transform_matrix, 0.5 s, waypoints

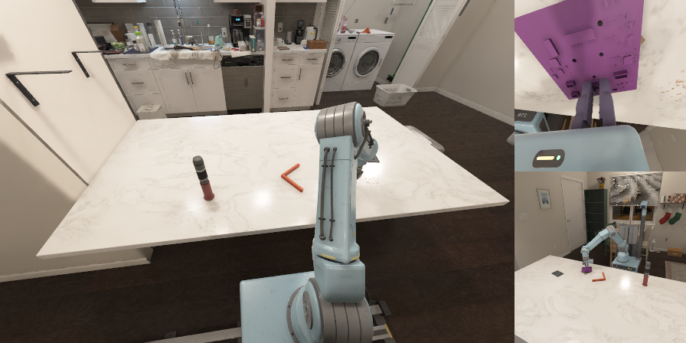R 507 -289 800, 0 0 -100, 47 -88 0, 10. Base. Camera 21 175 1397, 71 -8 -70, -12 -99 0
matrix: 0.885 0.466 0.002 0.507 0.466 -0.885 0.000 -0.289 0.001 0.001 -1.000 0.800; gripper: 0.010
base: 0.000 0.000 0.000

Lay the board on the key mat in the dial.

matrix: 0.884 0.467 0.000 0.509 0.467 -0.884 -0.002 -0.289 -0.001 0.002 -1.000 0.798; gripper: 0.000
